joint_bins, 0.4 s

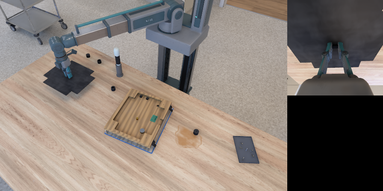R joints 26 89 107 165 0 -89 -29, 707 -322 95, 0 0 -100, -5 100 0, 17. Torso joints 605. Base. Camera 1217 651 1032, -52 -39 -76, -59 81 -2

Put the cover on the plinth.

109 135 116 115 129 120 90 1 128 128 128 128
